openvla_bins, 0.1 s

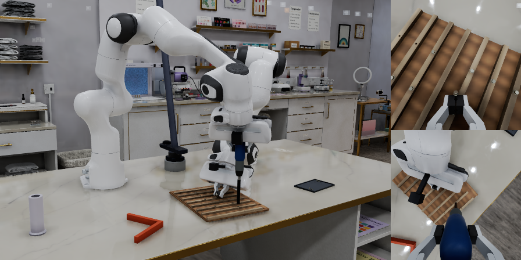R 148 60 1322, 9 87 49, 96 6 -28, 34. L 85 230 1448, -36 87 -32, -80 -11 59, 2. Camera 509, 1 -98 -17

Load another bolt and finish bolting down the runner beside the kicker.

128 127 128 128 128 128 1 130 123 129 128 128 128 11
